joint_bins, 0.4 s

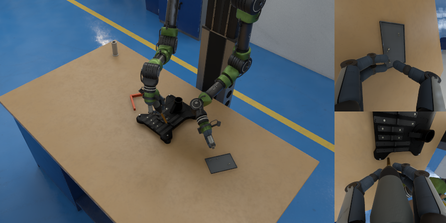R joints -30 20 87 1 -83 -154, 512 76 226, -33 15 -93, -94 -16 31, 19, tips 0 -23 144, 12 13 146, -12 14 147. L joints -6 -13 84 -81 -66 -94, 404 371 65, 8 60 -80, 58 62 52, 9, tips 0 14 129, 12 -12 130, -12 -12 131. Torso joints 748. Base. Camera 1298 857 1330, -52 -48 -71, -69 72 2

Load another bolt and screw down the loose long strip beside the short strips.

113 110 146 95 139 136 8 128 128 128 128 128 128 128 128 128 159 139 130 163 130 123 19 128 128 128 128 128 128 128 128 128 128 128 128 128
